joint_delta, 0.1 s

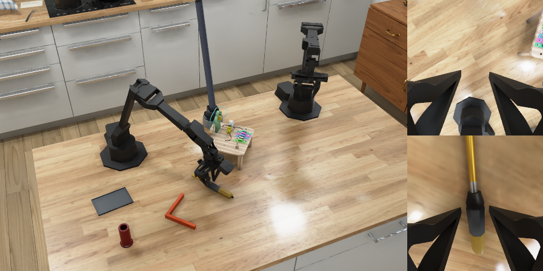R joints 40 23 96 -2 55 12, 408 -181 32, 9 4 -100, -49 87 -1, 42. L joints 33 -21 104 0 85 -1, 303 313 267, 18 -12 -98, -55 -83 0, 42. Camera 1589 -671 1310, -73 28 -63, 37 93 -1

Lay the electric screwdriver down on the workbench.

R500484488502525497500 L500500500500500500499
